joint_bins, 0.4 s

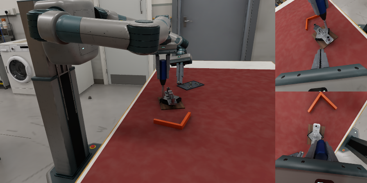R joints 84 12 -87 107 -96 94 -13, 502 38 156, 0 -1 -100, -95 -30 0, 34. L joints 65 56 -83 103 105 -51 108, 574 183 75, 4 -66 -75, -96 18 -21, 3. Torso joints 690. Base. Camera 672 -957 488, -28 88 -38, 96 27 -6

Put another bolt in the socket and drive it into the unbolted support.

128 128 128 128 128 128 128 48 101 119 138 112 177 143 116 0 129 128 128 128
